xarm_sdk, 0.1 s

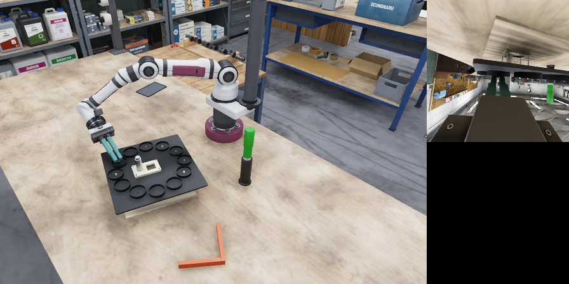R 493 -35 107, 5 91 -40, -100 6 1, 6. Camera 798 796 810, -54 -58 -61, -74 67 1
arm.set_servo_cartesian([492.5, -34.7, 106.9, 178.5, 66.3, -94.9])
arm.set_gripper_position(65)

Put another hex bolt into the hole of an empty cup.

arm.set_servo_cartesian([491.8, -34.1, 105.9, 179.4, 65.6, -94.1])
arm.set_gripper_position(35)
